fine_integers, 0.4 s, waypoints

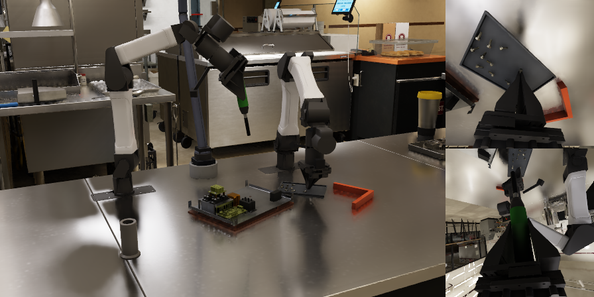R 233 39 1072, 27 70 -66, -93 37 1, 30. L 296 243 775, 0 0 -100, 20 98 0, 1. Camera 1538 -589 1307, -89 38 -26, 40 92 -2
23257,3853,107155,-13208,19678,6165,3042,29626,24284,77501,3147,31228,1,141

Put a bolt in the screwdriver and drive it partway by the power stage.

22552,5252,106986,-13118,19627,6189,2042,29515,24307,77820,3153,31272,11,0
